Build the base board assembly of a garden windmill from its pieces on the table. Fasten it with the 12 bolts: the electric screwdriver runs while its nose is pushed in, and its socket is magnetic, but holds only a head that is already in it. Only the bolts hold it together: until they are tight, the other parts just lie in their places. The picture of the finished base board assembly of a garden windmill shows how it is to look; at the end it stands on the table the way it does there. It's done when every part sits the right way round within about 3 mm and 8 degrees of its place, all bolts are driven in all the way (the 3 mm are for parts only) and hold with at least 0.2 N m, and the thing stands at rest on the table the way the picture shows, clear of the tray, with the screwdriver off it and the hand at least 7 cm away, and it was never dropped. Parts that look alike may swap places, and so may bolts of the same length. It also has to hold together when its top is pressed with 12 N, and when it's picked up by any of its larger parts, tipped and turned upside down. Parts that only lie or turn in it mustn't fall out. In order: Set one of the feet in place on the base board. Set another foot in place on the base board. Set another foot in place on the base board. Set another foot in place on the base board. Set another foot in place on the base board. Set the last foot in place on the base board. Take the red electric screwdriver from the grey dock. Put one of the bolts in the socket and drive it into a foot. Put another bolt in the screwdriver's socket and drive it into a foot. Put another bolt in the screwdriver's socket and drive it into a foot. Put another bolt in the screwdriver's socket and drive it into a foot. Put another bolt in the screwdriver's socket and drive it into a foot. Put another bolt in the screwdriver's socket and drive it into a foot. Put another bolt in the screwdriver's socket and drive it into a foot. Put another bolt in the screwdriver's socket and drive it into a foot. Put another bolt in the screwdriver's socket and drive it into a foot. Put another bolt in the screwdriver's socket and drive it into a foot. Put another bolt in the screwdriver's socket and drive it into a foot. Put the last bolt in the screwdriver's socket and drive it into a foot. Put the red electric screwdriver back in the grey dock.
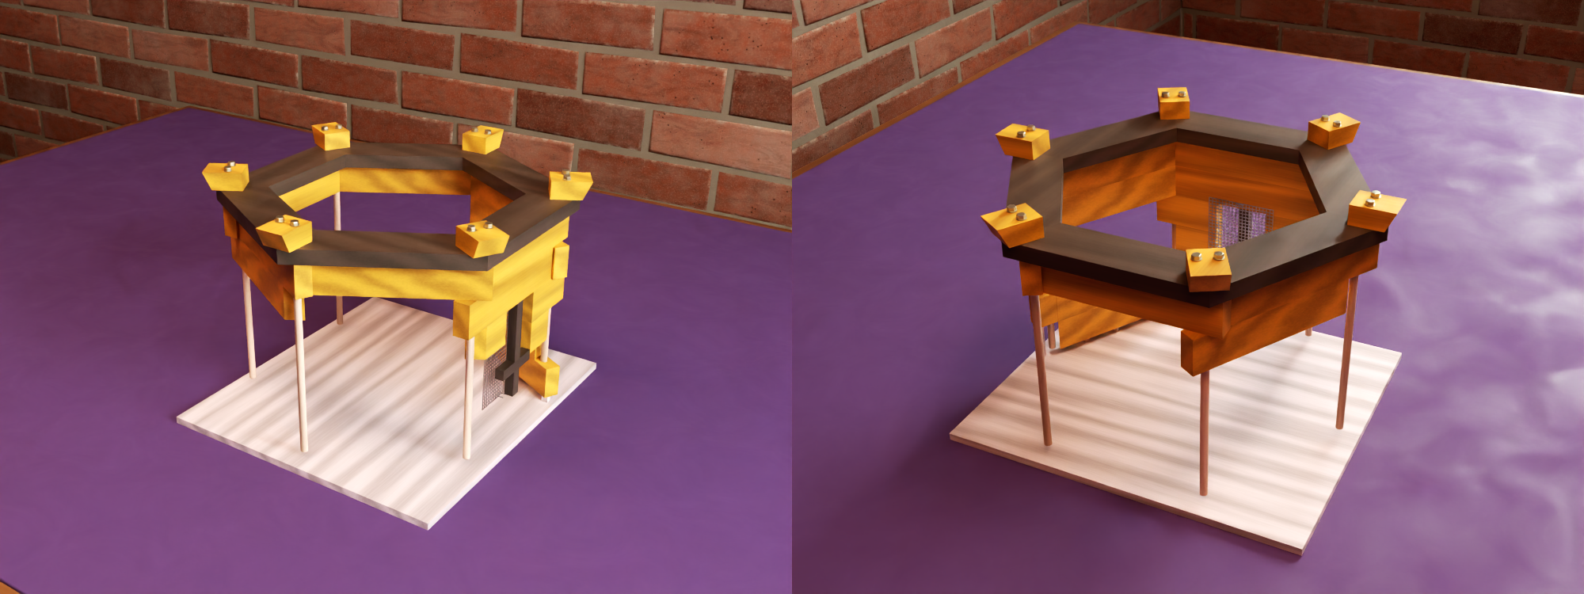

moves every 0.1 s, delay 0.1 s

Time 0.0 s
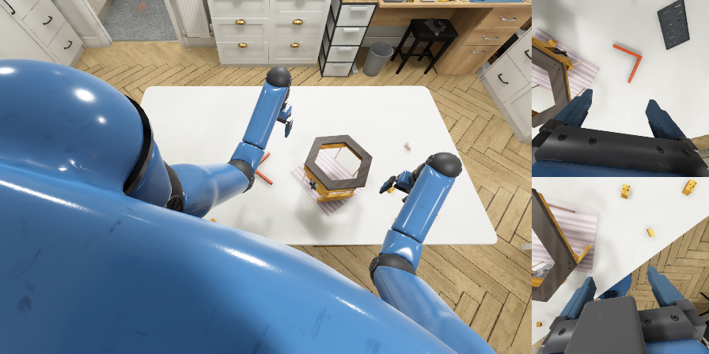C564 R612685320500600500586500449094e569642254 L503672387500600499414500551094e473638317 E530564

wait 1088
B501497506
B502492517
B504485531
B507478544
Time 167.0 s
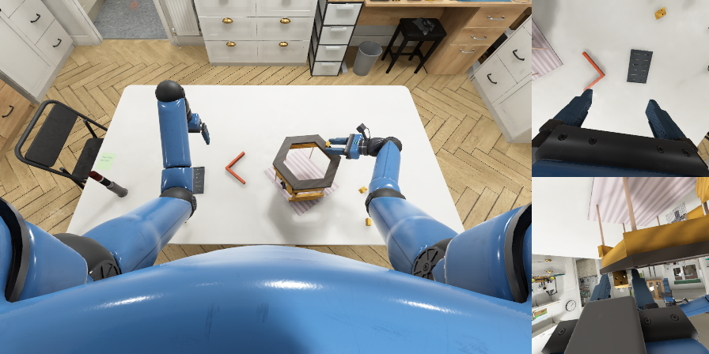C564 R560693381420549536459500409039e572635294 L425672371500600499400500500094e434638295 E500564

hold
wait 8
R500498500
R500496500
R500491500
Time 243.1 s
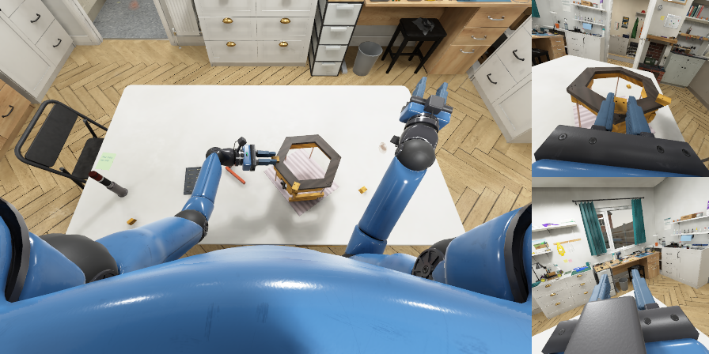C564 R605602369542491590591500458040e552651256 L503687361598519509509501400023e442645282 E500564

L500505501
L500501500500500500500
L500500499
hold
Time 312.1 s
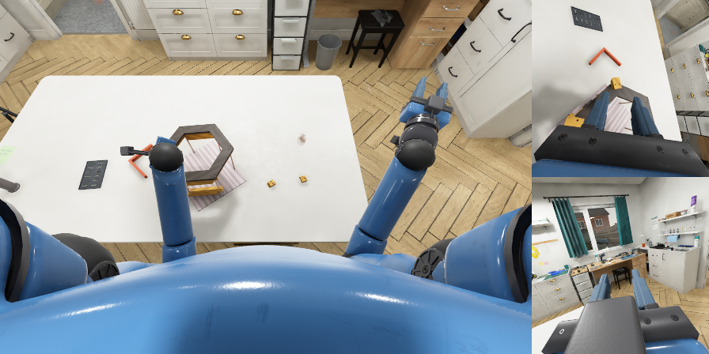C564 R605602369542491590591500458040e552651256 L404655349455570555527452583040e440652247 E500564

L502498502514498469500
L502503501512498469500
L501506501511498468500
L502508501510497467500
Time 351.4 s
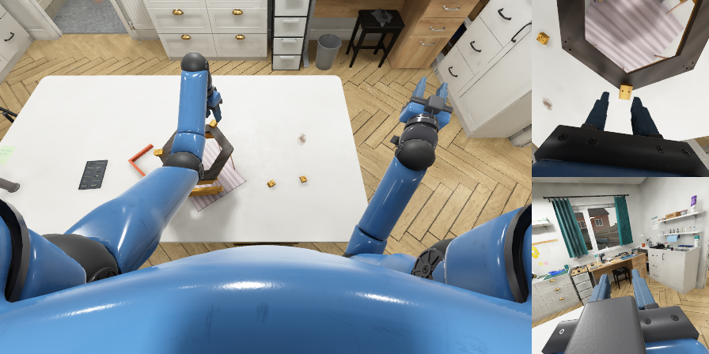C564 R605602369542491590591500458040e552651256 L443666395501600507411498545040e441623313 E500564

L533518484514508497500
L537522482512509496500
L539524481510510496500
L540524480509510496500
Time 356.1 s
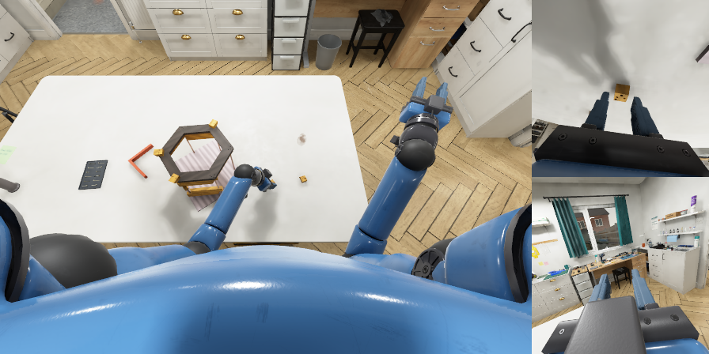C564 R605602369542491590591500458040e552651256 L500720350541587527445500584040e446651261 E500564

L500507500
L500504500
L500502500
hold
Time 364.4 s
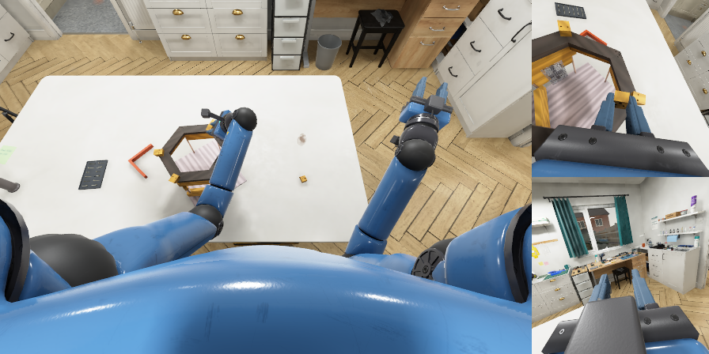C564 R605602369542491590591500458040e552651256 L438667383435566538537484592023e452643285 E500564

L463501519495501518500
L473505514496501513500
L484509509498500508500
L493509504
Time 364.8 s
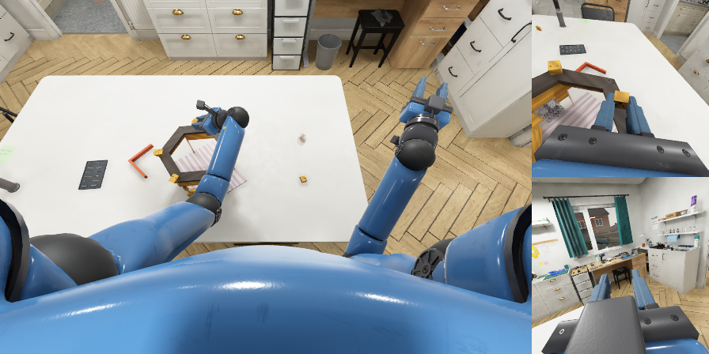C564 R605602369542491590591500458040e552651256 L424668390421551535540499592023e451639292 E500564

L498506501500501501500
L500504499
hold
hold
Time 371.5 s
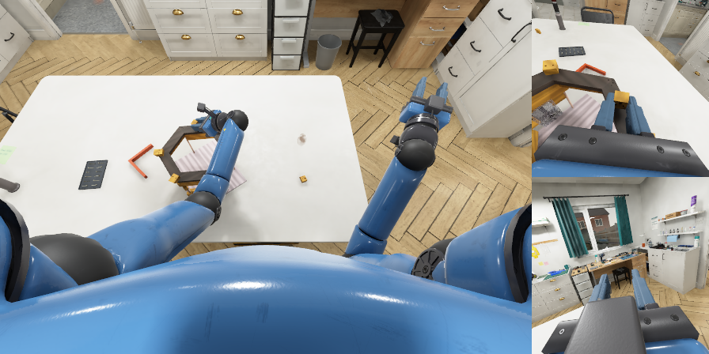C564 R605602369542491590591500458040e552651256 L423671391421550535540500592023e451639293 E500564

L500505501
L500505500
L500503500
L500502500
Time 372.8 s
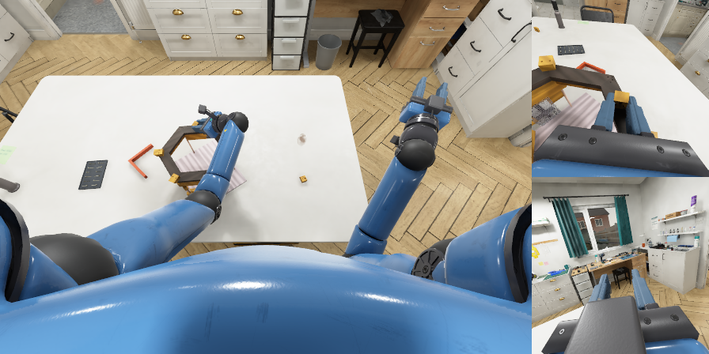C564 R605602369542491590591500458040e552651256 L423674392420550535540500592023e451639293 E500564

hold
hold
hold
hold
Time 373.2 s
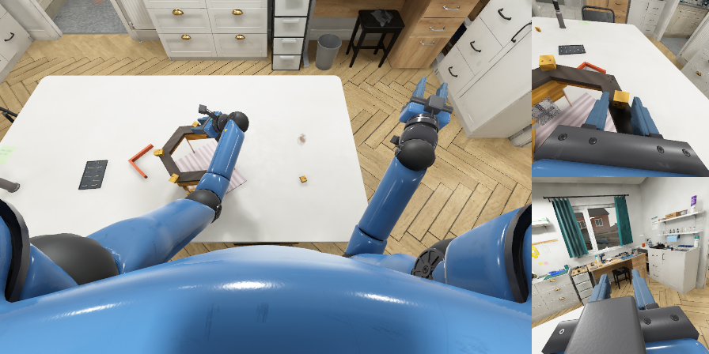C564 R605602369542491590591500458040e552651256 L423674392420550534539500592039e451638294 E500564

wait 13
L500497499
L500494499
L499488500
L499482501
L500478500499500499500
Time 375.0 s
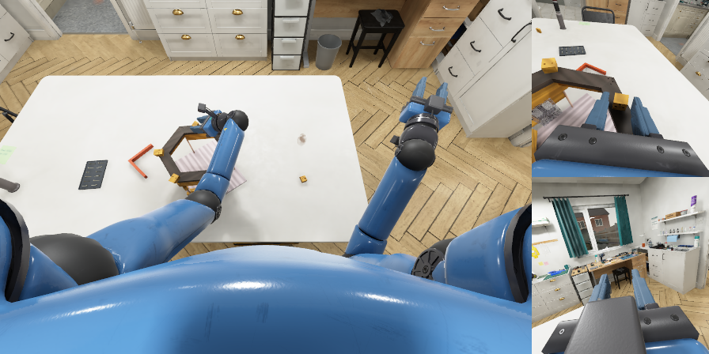C564 R605602369542491590591500458040e552651256 L423671392420550534540500592039e451638293 E500564

L500477500498500498500
L499480501497500493500
L498486502495500487500
L497495502492500481500
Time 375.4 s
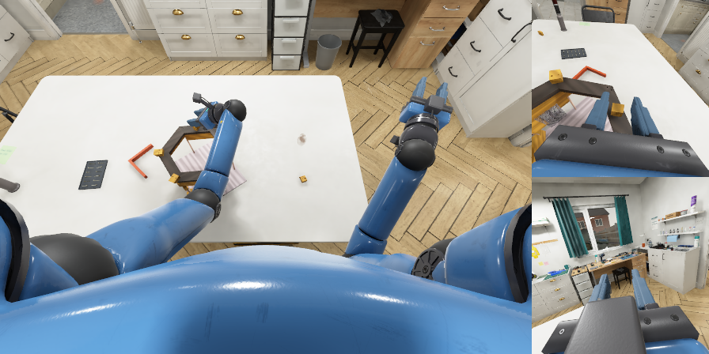C564 R605602369542491590591500458040e552651256 L423662392423555533540500592039e450638295 E500564

L496501502489500477500
L496503501488500473500
L497504501487500471500
L497503500487501471500
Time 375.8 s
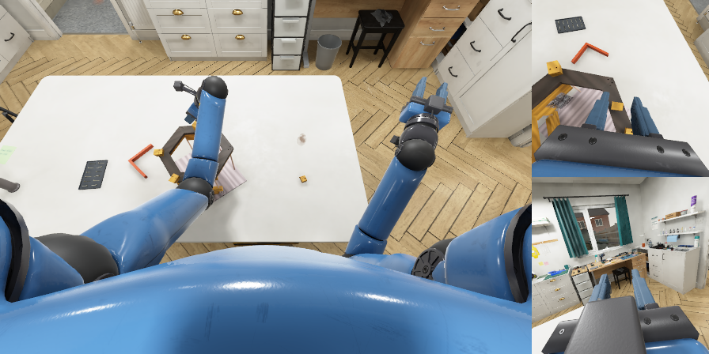C564 R605602369542491590591500458040e552651256 L422661393447581523540500592039e445633302 E500564

L497502500488501472500
L498502500489500475500
L499501500491500479500
L500500500494500486500
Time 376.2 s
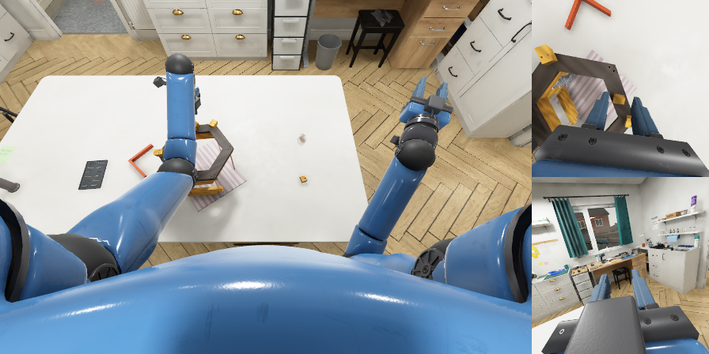C564 R605602369542491590591500458040e552651256 L420663393480598508541501591039e435625312 E500564

L500499500496500491500
hold
hold
hold
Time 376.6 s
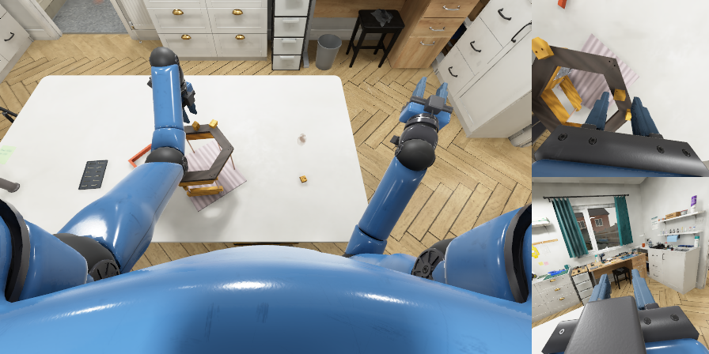C564 R605602369542491590591500458040e552651256 L420663393500600499541501591039e431620315 E500564

hold
hold
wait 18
L500501499
L501503499
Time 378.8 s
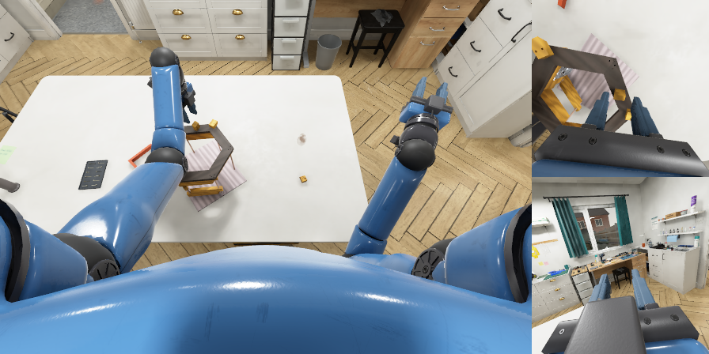C564 R605602369542491590591500458040e552651256 L420663393500600500541500591039e431620315 E500564

L501507500500499500500
L500512500
L500516500499499499500
L500518500
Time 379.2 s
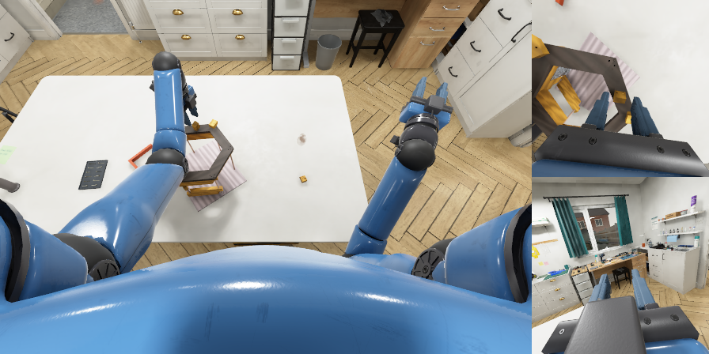C564 R605602369542491590591500458040e552651256 L420667393500600499540501592039e431621315 E500564

L500516500500500500500
L500513500
L500508500
L500504499
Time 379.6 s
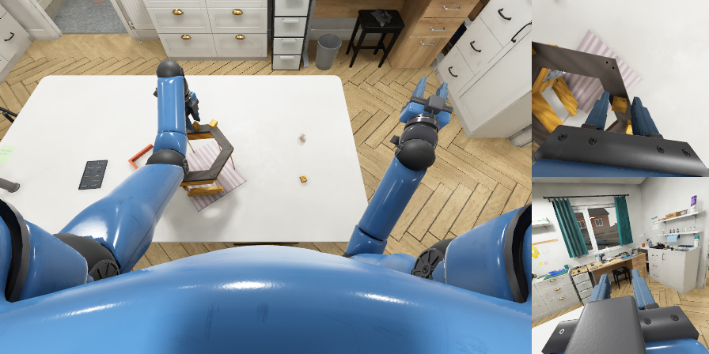C564 R605602369542491590591500458040e552651256 L421674393500600499540501592039e431621314 E500564

hold
hold
L499500500500500500460
hold
hold
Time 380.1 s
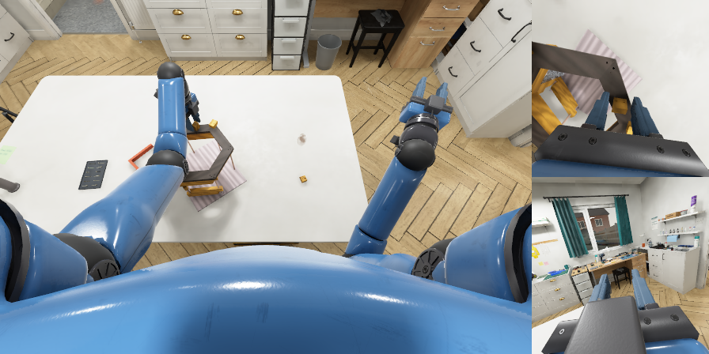C564 R605602369542491590591500458040e552651256 L420674393500600499540501592039e431622314 E500564

hold
hold
hold
hold
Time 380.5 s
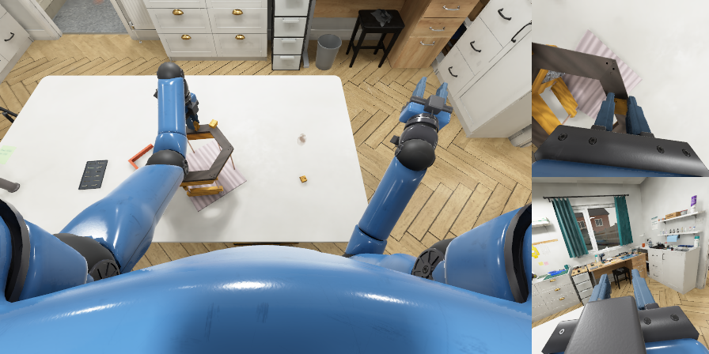C564 R605602369542491590591500458040e552651256 L420674393500600499540501592023e431622314 E500564

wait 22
L501498500
L501495500
L500491500501500500500
L500486500502500501500
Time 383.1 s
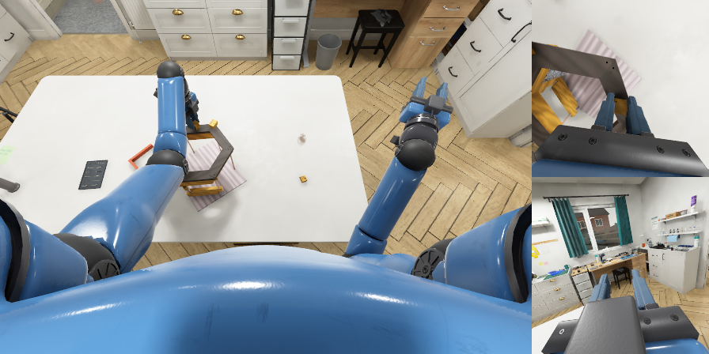C564 R605602369542491590591500458040e552651256 L421673393500600499540501592023e431622314 E500564

L501484499505500502500
L503486496510501503500
L504491492516502506500
L505496489522502509500
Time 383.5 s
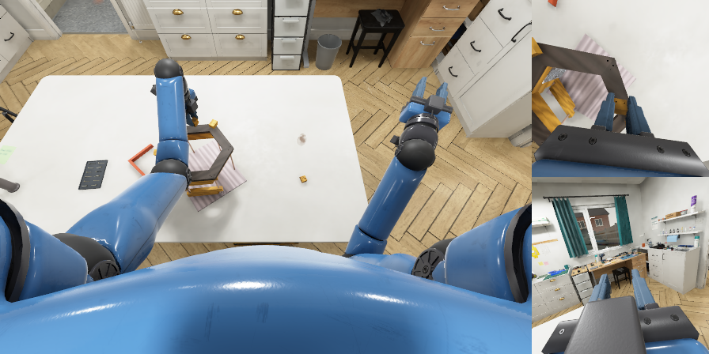C564 R605602369542491590591500458040e552651255 L421667392496599511541491591023e432626310 E500564

L507499484525503511500
L509500478527504515500
L512500472527504518500
L515500467525504521500
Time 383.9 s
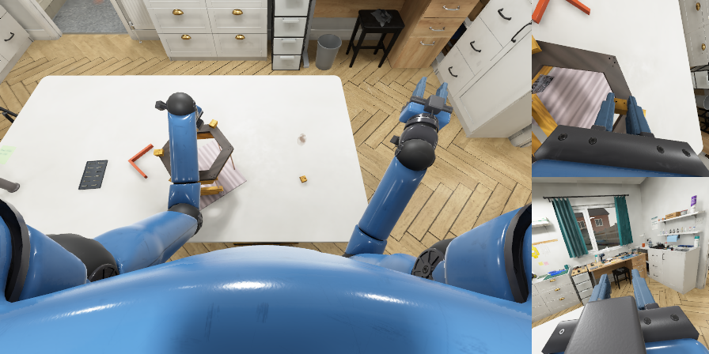C564 R605602369542491590591500458040e552651256 L424667386482589543548470582023e438643286 E500564

L516500462522504523500
L517499458519504525500
L517499457516504526500
L518500457513503527500
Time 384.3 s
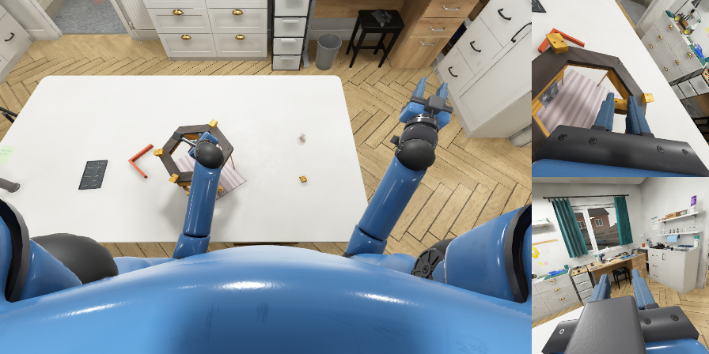C564 R605602369542491590591500458040e552651256 L432666367458556571566465566023e441652252 E500564

L519500456511502528500
L519501457510502529500
L519502459510501528500
L517504463509500524500
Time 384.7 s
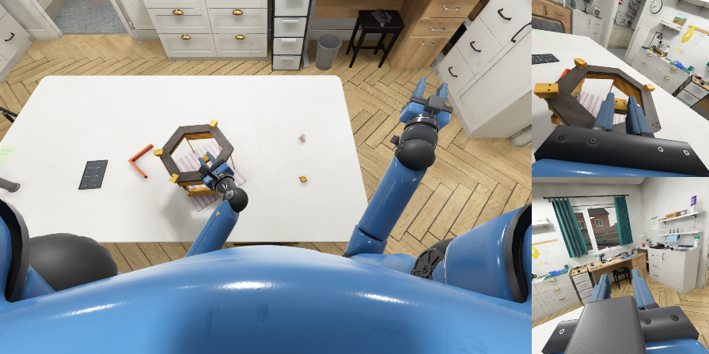C564 R605602369542491590591500458040e552651256 L440666348444523579579486560023e432651234 E500564

L513507471507500518500
L509510482504500512500
L505510491502500506500
L502507497
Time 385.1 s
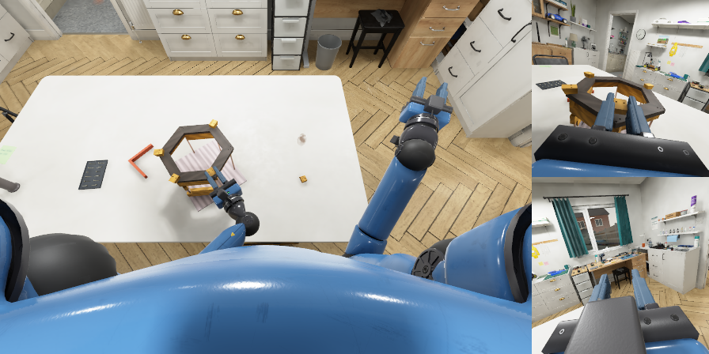C564 R605602369542491590591500458040e552651256 L445669337441502581581499559023e426650233 E500564

L500504499500500501500
L499502500
hold
L500500500
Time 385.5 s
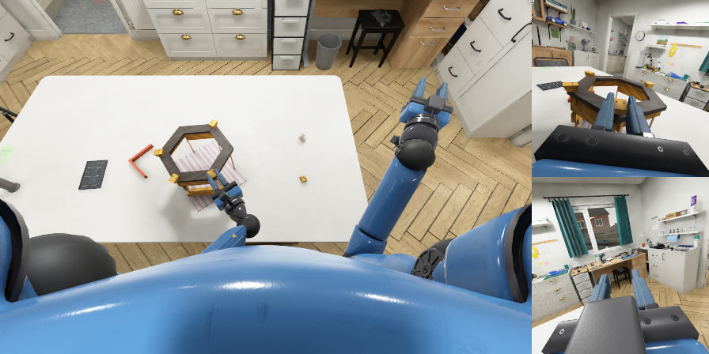C564 R605602369542491590591500458040e552651256 L445671337441500581581500559023e426650233 E500564

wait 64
L500500500
L500501500
L500502500
L500503500500501499500
L500504501
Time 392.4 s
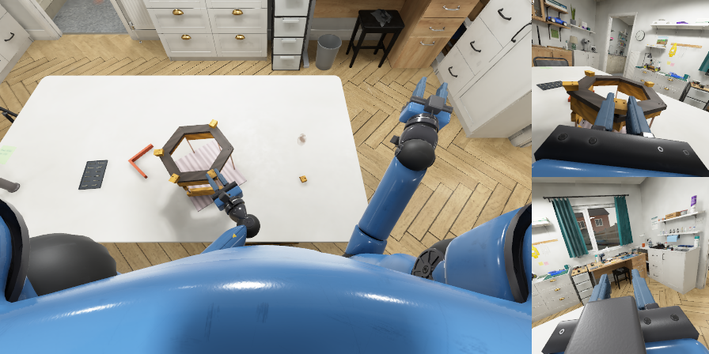C564 R605602369542491590591500458040e552651256 L445671337441501581581500559023e427650233 E500564

L500504500
L500504500
L500504500
hold
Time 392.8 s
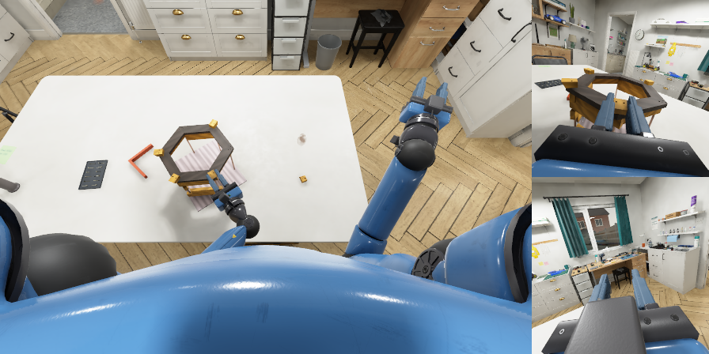C564 R605602369542491590591500458040e552651256 L445673337442501581581500558023e427650233 E500564

L500501500
hold
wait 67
L500501500500500500517
hold
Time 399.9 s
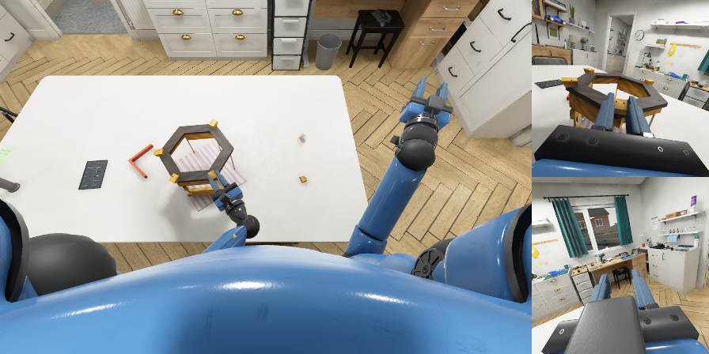C564 R605602369542491590591500458040e552651256 L445674337442501581581500558023e427650234 E500564

hold
hold
L500501500
hold
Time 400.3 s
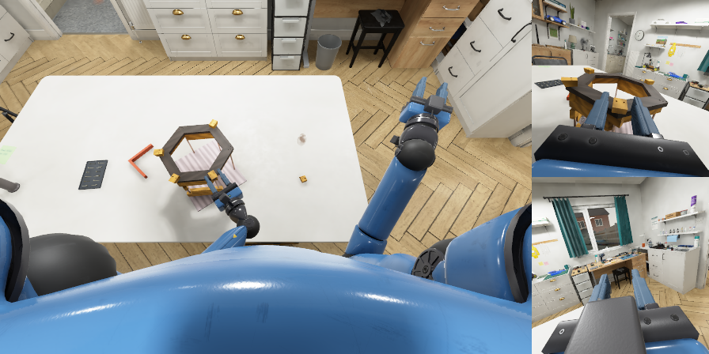C564 R605602369542491590591500458040e552651256 L445674337442500581581500558040e427650233 E500564

hold
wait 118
R498503500500500503500 L500497500
R496507500499499506500 L500494500
R491516499498498513500 L500488500
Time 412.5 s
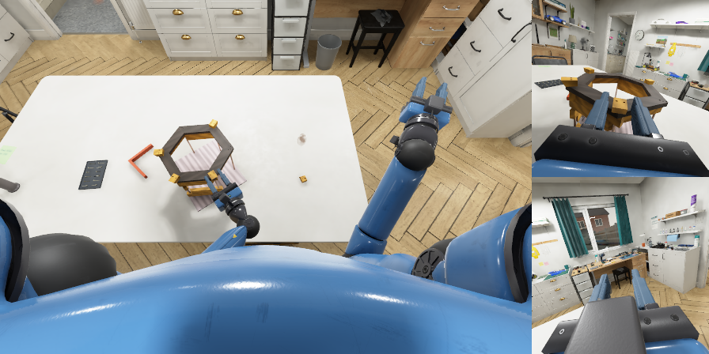C564 R604603369542492590591501458040e552651256 L445674337442501581581500558040e427650233 E500564

R486525498497497520500 L500481500
R481533498495497526500 L497476500499499499500
R478538499494498531500 L494475500498498498500
R477541499493500533500 L485480500496496496500
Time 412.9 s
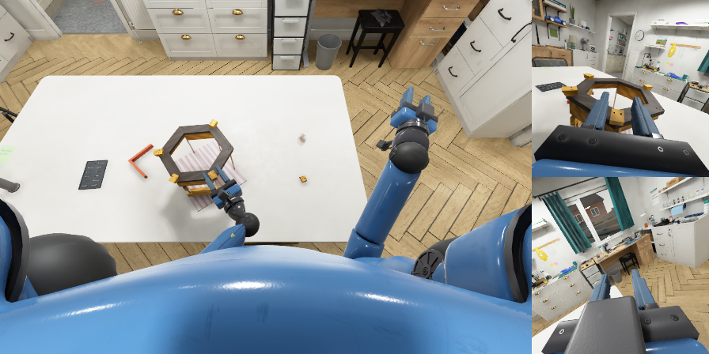C564 R599613368539508592588525461040e550652253 L445666337441502581581500559040e426650232 E500564

R476542499492501533500 L474486500493494494500
R476542498492503533500 L463494499491491491500
R474542498491506532500 L455501498490488488500
R474542498489508531500 L452505497489487486500
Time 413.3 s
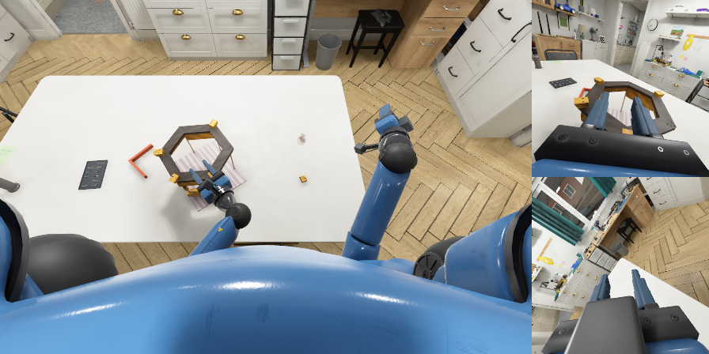C564 R588632368529535589565560454040e549652251 L434660337435516574575498566040e426649228 E500564

R473541497488509530500 L452508497489487485500
R473541496487512529500 L453510497491487485500
R473543496486514528500 L452512497492488485500
R474544495485516526500 L451513497493489485500
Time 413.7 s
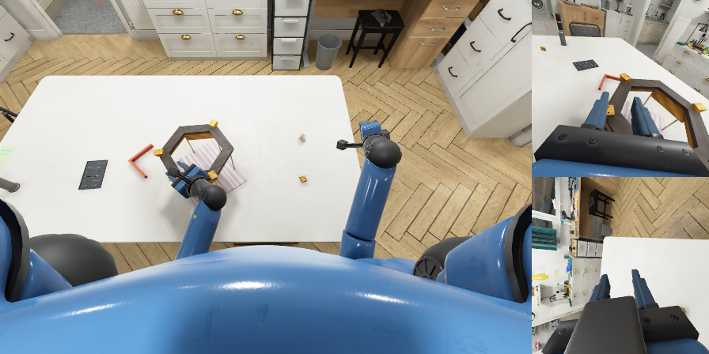C564 R576650366519561576526572436040e549652253 L413663336429541556560495580040e434649226 E500564

R474544494485518524500 L451514497495490485500
R474544494484520522500 L452513498497492486500
R473544493483521520500 L452513499499493487500
R473543493482522517500 L452513499500494487500
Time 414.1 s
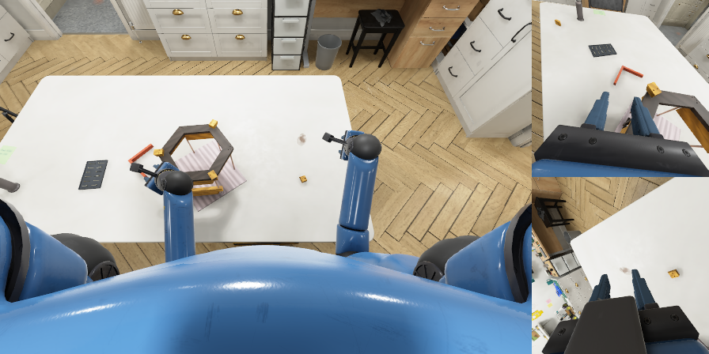C564 R565670364511582556481557420040e549651258 L392669335433561543546489588040e442651232 E500564

R473543493481524515500 L452513499501496487500
R473543493481526512500 L452512500502497488500
R473543492481526509500 L452511501503498489500
R474543493481526505500 L456510501504499490500
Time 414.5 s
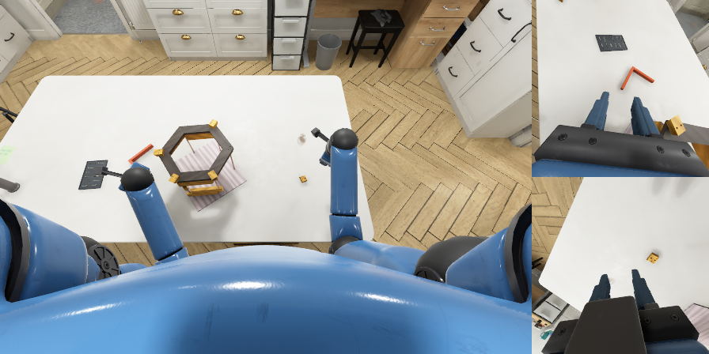C564 R554687361506595531446529421040e548650267 L373674334442571540539481590040e442652243 E500564

R474542494481527503500 L462508500504500492500
R475538494483525501500 L472505500503501494500
R478534494485522499500 L482503501502501496500
R485524495489517498500 L491501500
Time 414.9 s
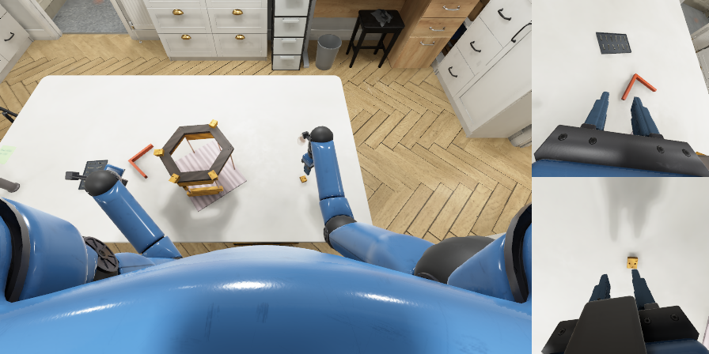C564 R542708358505600497415503448040e545646280 L354678335454577544535470589040e435652252 E500564

R491513496493511498500 L497500500501499500500
R496506498497505499500
R498502499 L501499499500500500500
hold
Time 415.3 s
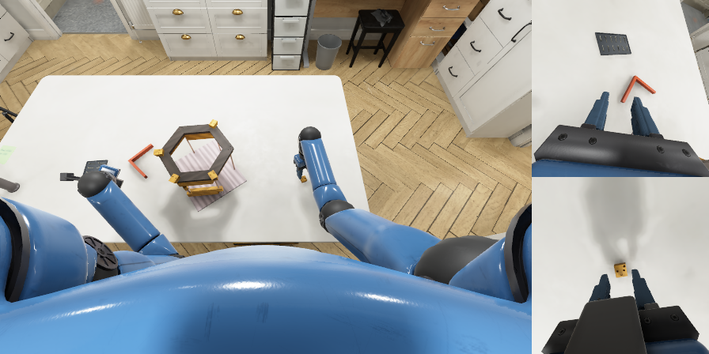C564 R537716357506598484406500465040e542642288 L352679335454577545534468588040e434652253 E500564

hold
L500500500
hold
hold
hold
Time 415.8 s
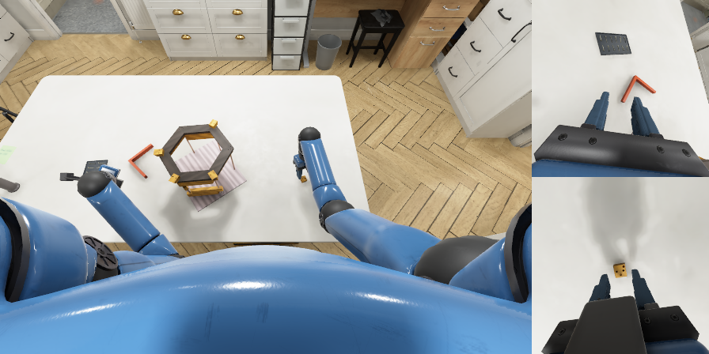C564 R536716357506599484407500464040e542642288 L352678335455577545534468588040e434652253 E500564

hold
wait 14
R500501500
R500504500
R500508499
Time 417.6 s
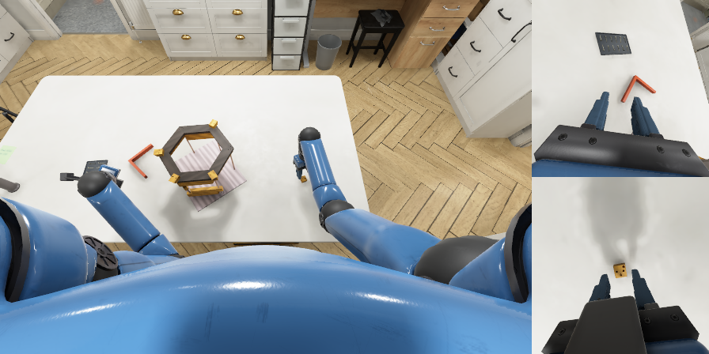C564 R536716357506599484407500464040e542642288 L352678335455577545534468588040e434652253 E500564

R500511499
R500513500
R500513501500501500500
R500510501
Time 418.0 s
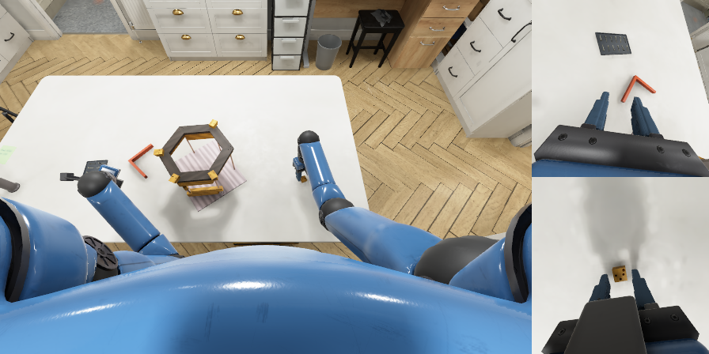C564 R536722356506598484407500465040e542641290 L352678335455577545534468588040e434652253 E500564

R500507500500500500500
R501505500
hold
hold
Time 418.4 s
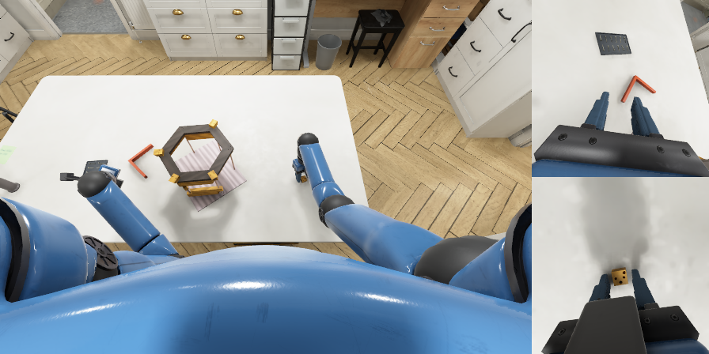C564 R537725357506598484406500465040e542640291 L352679335455577545534468588040e434652253 E500564

R500500499500500500460
hold
hold
hold
R500500500
